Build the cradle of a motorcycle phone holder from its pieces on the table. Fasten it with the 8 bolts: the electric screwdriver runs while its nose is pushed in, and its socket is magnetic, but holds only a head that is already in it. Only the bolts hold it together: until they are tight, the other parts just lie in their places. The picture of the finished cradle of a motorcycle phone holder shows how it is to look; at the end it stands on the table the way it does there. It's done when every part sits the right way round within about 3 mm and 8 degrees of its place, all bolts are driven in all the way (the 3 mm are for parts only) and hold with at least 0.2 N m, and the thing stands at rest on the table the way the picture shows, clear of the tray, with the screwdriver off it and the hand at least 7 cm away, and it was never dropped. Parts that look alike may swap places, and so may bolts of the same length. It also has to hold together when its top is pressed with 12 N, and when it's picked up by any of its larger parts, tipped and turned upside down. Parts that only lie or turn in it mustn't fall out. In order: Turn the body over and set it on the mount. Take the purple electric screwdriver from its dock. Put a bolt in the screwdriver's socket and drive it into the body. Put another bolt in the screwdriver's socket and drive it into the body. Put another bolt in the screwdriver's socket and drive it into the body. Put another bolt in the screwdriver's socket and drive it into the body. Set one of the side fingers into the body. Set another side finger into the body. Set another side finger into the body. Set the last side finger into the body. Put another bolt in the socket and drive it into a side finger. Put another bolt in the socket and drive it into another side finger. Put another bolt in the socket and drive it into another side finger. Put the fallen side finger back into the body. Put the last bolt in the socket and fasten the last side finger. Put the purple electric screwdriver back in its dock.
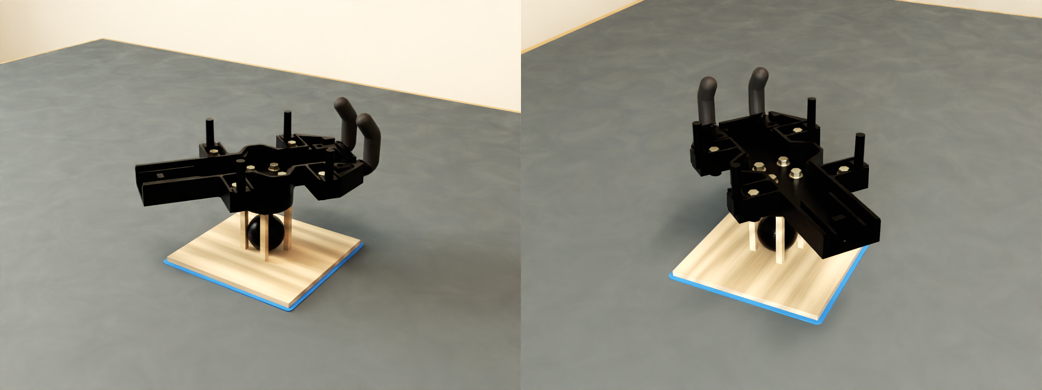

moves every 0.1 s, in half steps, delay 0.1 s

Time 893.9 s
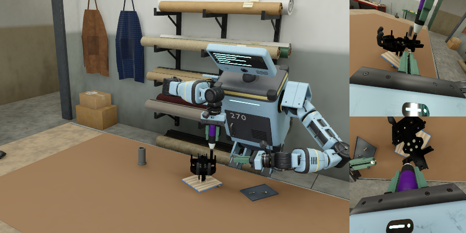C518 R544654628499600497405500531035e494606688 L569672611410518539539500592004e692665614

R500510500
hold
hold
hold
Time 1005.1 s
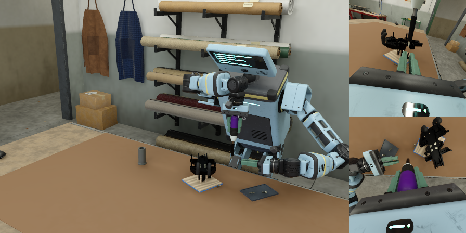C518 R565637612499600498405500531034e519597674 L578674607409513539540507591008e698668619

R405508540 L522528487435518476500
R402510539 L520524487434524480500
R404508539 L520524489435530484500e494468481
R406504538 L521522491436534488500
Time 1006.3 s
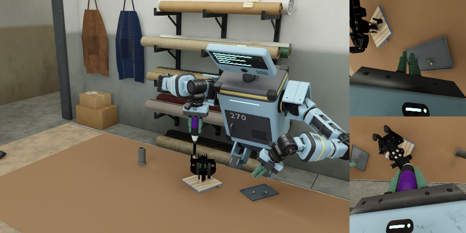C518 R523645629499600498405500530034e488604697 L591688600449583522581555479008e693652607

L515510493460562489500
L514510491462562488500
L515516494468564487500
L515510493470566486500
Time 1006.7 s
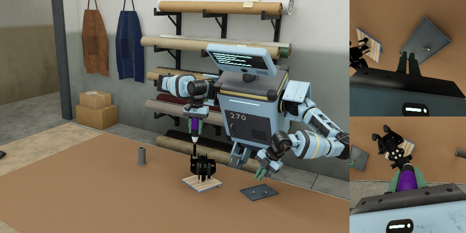C518 R524647628499600498405500531034e488603697 L594690598466593515564535431008e688650604

L515508493472566486500
L515508493475566487500
L515510493478568485500
L513510493482568484500e477486489
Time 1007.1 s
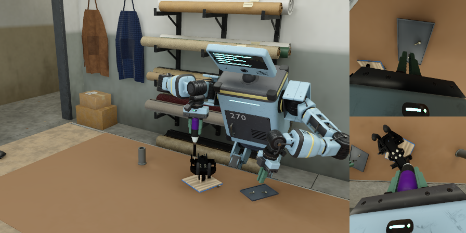C518 R524647628499600498405500531034e488603697 L598692596481598508524513404008e684649602

L511506493484568483500
L511506493486566485500
L509506496491552488500
L507504496496536491500
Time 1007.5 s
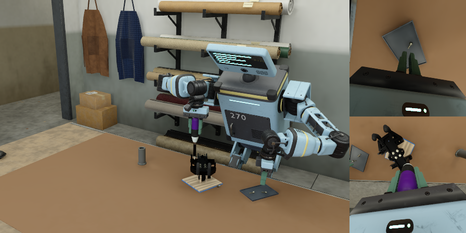C518 R524647628499600498405500531034e488603697 L600694595496600502474501403008e679647600

L506502499497518495500
L502500500
hold
hold
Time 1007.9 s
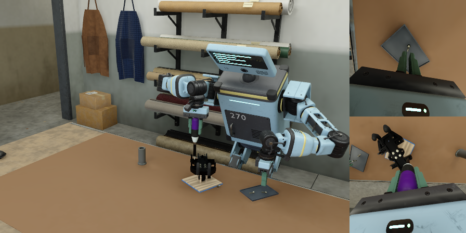C518 R524647628499600498405500531034e488603697 L601695594500600500458500409008e678646600

hold
hold
hold
hold
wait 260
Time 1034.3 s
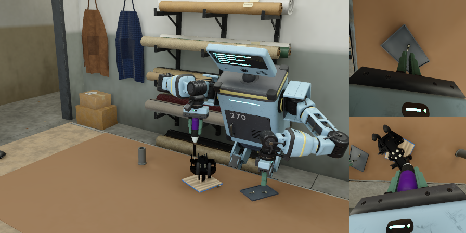C518 R524647628499600498405500531034e488603697 L601695594500600500458500409008e678646600

hold
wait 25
L500508500500500500505
R500502500 L498528500500498500500
R500506500 L497544503500496500500
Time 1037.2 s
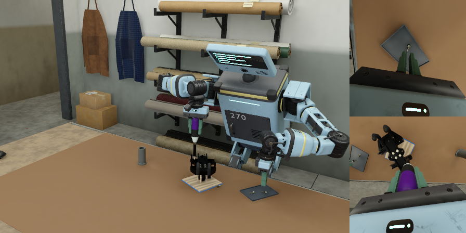C518 R524646628499600498405500531034e488603697 L601695594500600500458500409013e678646600

R500508502 L496542501
R500508502 L500532500
R500508500 L502520500
R500508500 L504510499
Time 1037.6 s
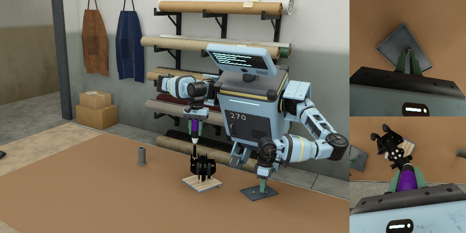C518 R524648629500600498405500531034e487604697 L601704594500600500460500408013e677650601

L504504499
L502502500
L500502500
L500500500500500500487
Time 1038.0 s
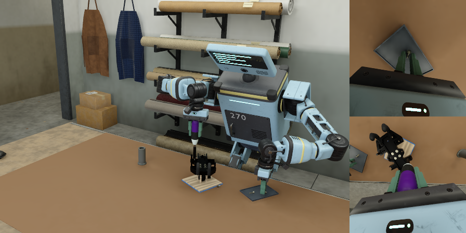C518 R524650629499600498405500531034e487604697 L601705594500600500460500408013e678651601

hold
hold
L500500500
hold
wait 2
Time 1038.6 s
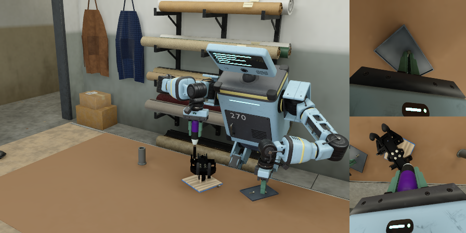C518 R524650629499600498405500531034e487604697 L601705594500600500460500408004e678651601

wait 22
L500496500
R500502500 L498476500
R500506500 L498456500500494502500
R500508500 L494448501503478505500
R500506500 L490450502506460509500
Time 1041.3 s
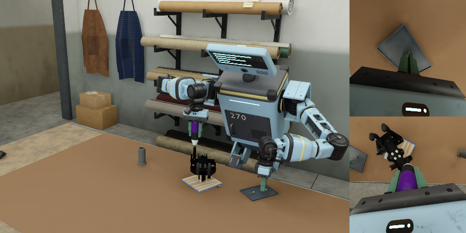C518 R524651628499600498405500531034e487605697 L601700594500600500462500408004e678649601

R500508500 L487466507511444512500e508492498
R500510500 L486484509513434513500
R500514500 L486492509515432513500
R500516502 L483492508516434515500
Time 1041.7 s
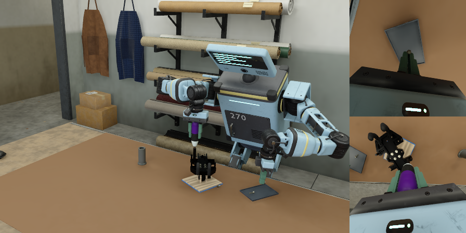C518 R524652629499600498405500531034e487606697 L598693596491599505500505400004e680648601

L481492508520434514500
R500514500 L481492508521434512500
L481490508525434511500
L481490508527436512500e516504507
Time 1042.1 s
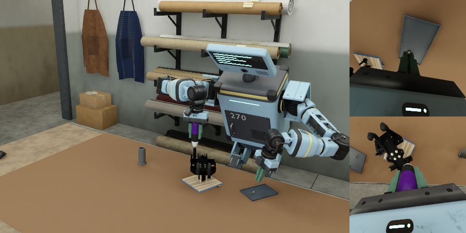C518 R524653629499600497405500531034e487606697 L595691598477597510546520414004e683650602

R498514500 L481490508529436512500
L480490511531436509500
L478488509535438508500
R500514498 L478488509537440510500
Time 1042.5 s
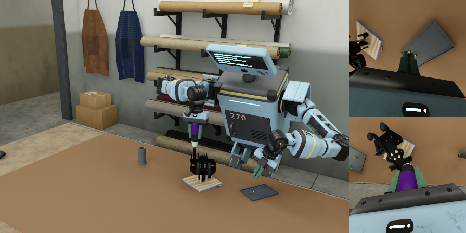C518 R524653629499600497405500531034e487606697 L591688600463592516578540451004e686652604

L479488509539442509500
R500514500 L480488511541444509500
R500514500 L478486511545446510500
L476484512547448510500
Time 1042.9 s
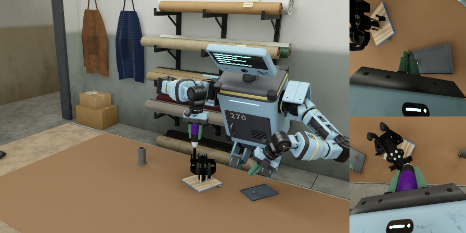C518 R524653629499600498405500531034e487606697 L586686602449583522585552502004e688655606

R500514500 L476484512549452509500e513508511
L474484512551454509500
R500514500 L474482512556456510500
L475482514558460511500
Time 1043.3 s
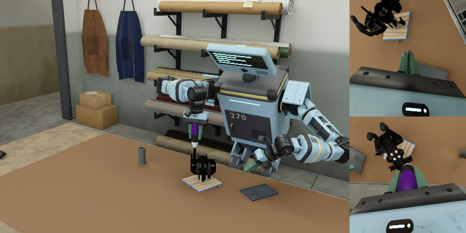C518 R524653629499600497405500531034e487606697 L581682605434569528571547551004e691657609

L473478515561466515500
R500514500 L468474513561470517500
L464472514560474521500
R498514500 L466472514555482524500
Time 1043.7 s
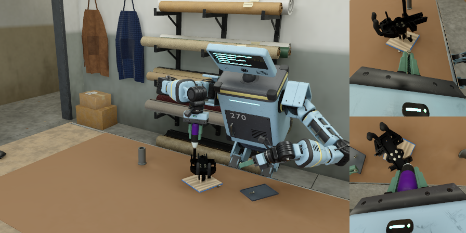C518 R524653629499600497405500531034e487606697 L575677608419547535549522584004e692663612

L472476513543490525500
R500514500 L479482509527494520500
R500514500 L487490505511498514500
L494498501503500505500
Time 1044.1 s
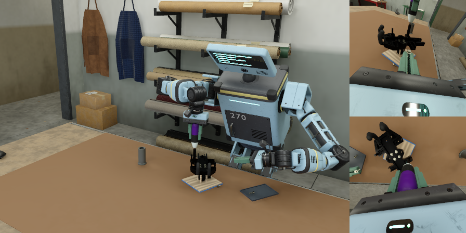C518 R524654629499600497405500531034e487607697 L569672611410520538539500592004e690671617

hold
L500502500
hold
hold
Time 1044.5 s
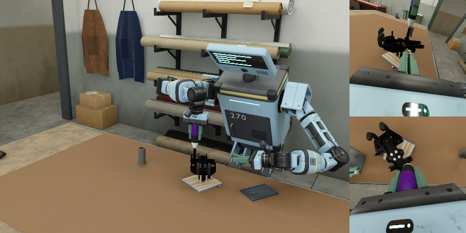C518 R524654629499600497405500531034e487607697 L568671611409517538539500592004e689673618

hold
hold
hold
hold
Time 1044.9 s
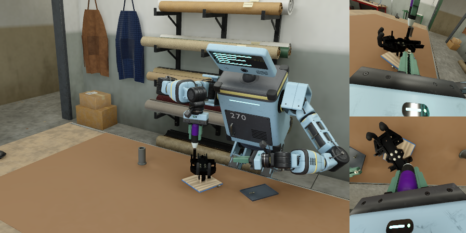C518 R524654629499600497405500531034e487607697 L568671611409518538539500592004e689673618

hold
hold
hold
hold
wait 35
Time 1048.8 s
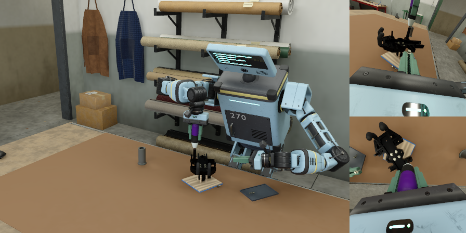C518 R524654629499600497405500531034e487607697 L568671611409518538539500592004e689673618

hold
hold
hold
hold
hold
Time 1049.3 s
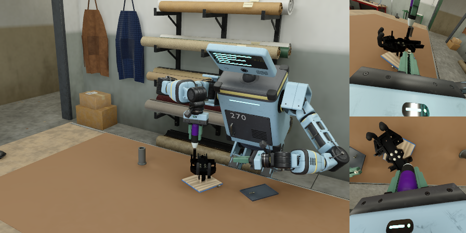C518 R524654629499600497405500531034e487607697 L568671611409518538539500592004e689673618

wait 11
R500502500
R500494500
R500490502
R500488502
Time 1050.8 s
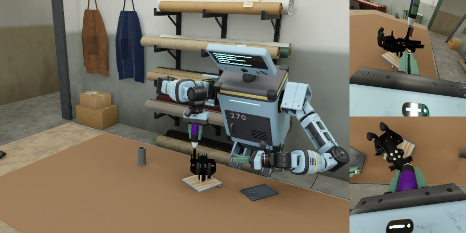C518 R524653629499600497405500531034e487606697 L568672611409518538539500592004e689673618

R502474501
R506460499
R530460487
R560464474
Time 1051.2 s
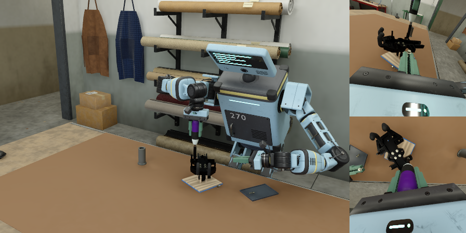C518 R524649629500600497405500531034e487604697 L568671611409518539539500592004e689673618

R582468463
R593470460
R597476459
R595478458
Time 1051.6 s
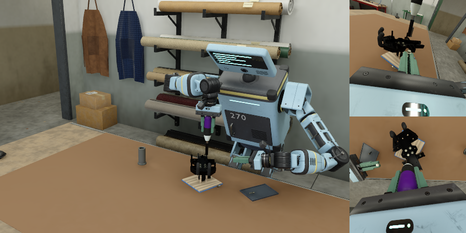C518 R540642622499600498405500531034e498600686 L568672611409518539539500592004e689673618

R593478458e581480451
R593480460
R577484468
R554488477
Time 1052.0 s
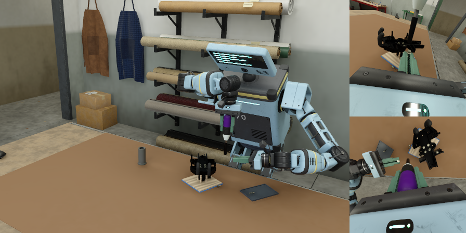C518 R561637613499600498405500531034e516596675 L568671611409517539539500592004e689672618

R526490490
R508496498 L500498500
hold
hold
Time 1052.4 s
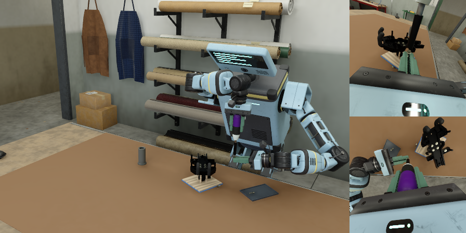C518 R568636610499600498405500531034e524596672 L568671611409518539539500592004e689672618

hold
R500498500
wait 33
R502500501
R502504501
R502506501
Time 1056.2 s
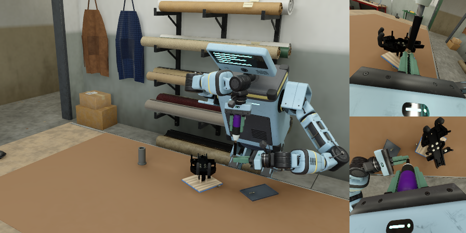C518 R569636610499600498405500531034e524596672 L568671611409518539539500592004e689672618

R500504500
R500502500
R500504500
R500506500
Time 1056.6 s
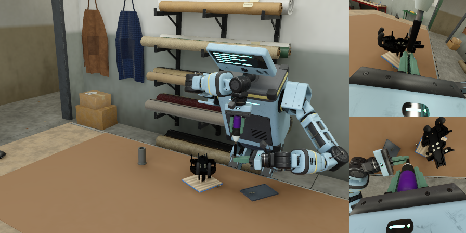C518 R569637610499600498405500531034e523596672 L568671611409518539539500592004e689672618

R500506500
R500506500
R500508500
R500508500
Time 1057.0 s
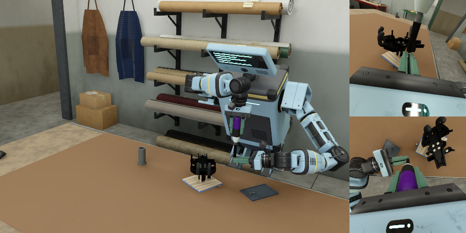C518 R569639610500600498405500531034e523597672 L568672611410518538539499592004e689672618

R502508500
R502508500
hold
hold
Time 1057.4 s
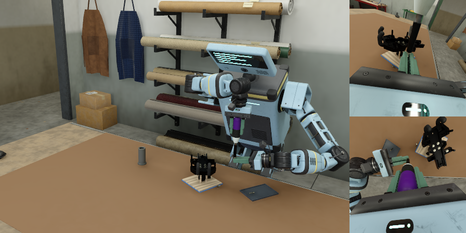C518 R569639610499600498405500531034e523597672 L568672611410518538539500592004e689672618

hold
hold
hold
hold
